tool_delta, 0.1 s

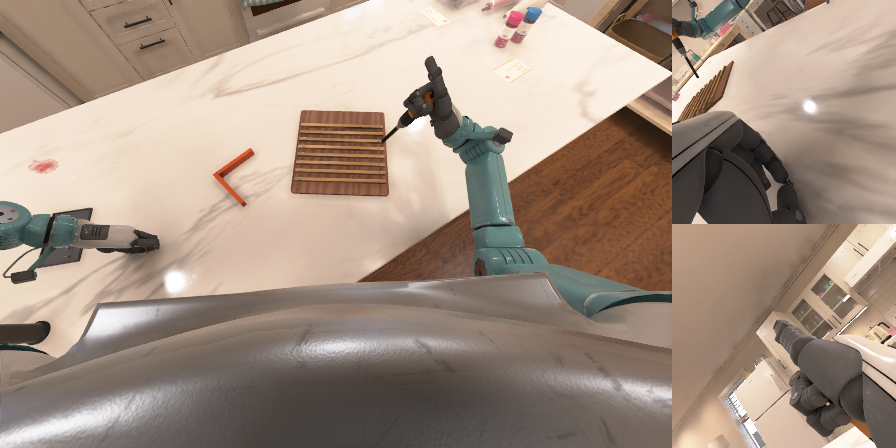R 121 308 360, -91 -17 -37, -27 -42 87, 0, tips 65 95 79, 22 38 60, 5 36 56. L -475 554 154, 7 100 2, -98 7 -20, 0, tips 18 -37 105, 18 -58 107, 7 -43 73. Base. Head -4 68. Camera 549, 0 93 38, 100 0 0

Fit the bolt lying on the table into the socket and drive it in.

R500500500500500500500t498501500i500502499m500503499 L500500502500500500503t500503502i500498501m500500501 B500500500
